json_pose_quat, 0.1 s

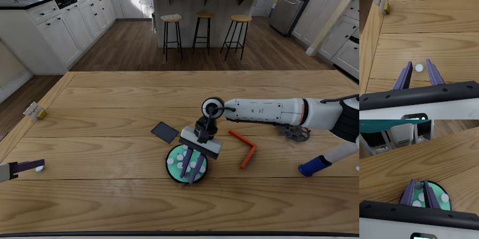R 303 -28 49, -50 28 -82, 49 87 0, 26. L 349 550 45, 56 10 -82, 17 -99 0, 42. Base. Head 0 50. Camera 147 0 547, 64 0 -77, 0 -100 0
{"right": {"position": [0.303, -0.028, 0.049], "rotation": [0.290, -0.241, -0.923, -0.076], "gripper": 0.026}, "left": {"position": [0.349, 0.550, 0.045], "rotation": [0.024, -0.950, -0.083, -0.299], "gripper": 0.042}, "base": [0.000, 0.000, 0.000], "head": [-0.001, 0.873]}

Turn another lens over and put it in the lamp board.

{"right": {"gripper": 0.024}, "left": {"position": [0.349, 0.551, 0.039], "rotation": [0.024, -0.950, -0.084, -0.299]}}
